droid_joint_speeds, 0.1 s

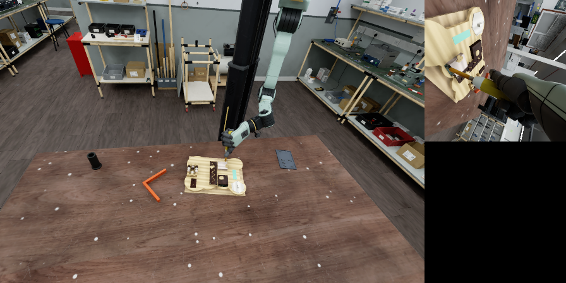R joints 70 7 97 -59 -65 -17, 64 -563 933, -90 -23 -38, 28 -96 -8, 0, tips 80 114 95, 28 41 85, 7 39 69, -16 37 60. Torso joints 686. Base. Camera 407 -1215 1592, -37 64 -68, 82 57 9

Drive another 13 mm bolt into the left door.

[-0.01, 0.01, -0.03, -0.01, 0.00, 0.02, 1.00, 0.000, 0.000, 0.000, 0.000, 0.000, 0.000, 0.000, 0.000, 0.000, 0.000, 0.000, 0.000, -0.001, 0.000, 0.000, 0.00]
